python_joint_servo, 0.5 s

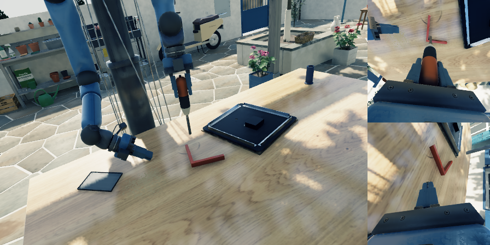R joints 14 -4 78 56 -72 5, 453 -127 819, 34 73 -59, 43 44 79, 2. L joints -22 16 111 0 -113 0, 513 37 1046, 22 -9 -97, 38 92 0, 38. Torso joints 776. Base. Camera 1183 -272 1342, -80 35 -49, 47 87 -16
right.servo_j([0.247, -0.071, 1.363, 0.984, -1.257, 0.081])
right.gripper.move(0.002)
left.servo_j([-0.392, 0.286, 1.929, -0.001, -1.973, 0.001])
left.gripper.move(0.038)
torso.move(0.776)
base.move(0.000, 0.000, 0.000)

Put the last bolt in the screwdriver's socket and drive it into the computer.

right.servo_j([0.013, -0.057, 1.179, 1.462, -0.959, 0.588])
right.gripper.move(0.004)
left.servo_j([-0.393, 0.286, 1.934, -0.001, -1.977, 0.001])
left.gripper.move(0.029)
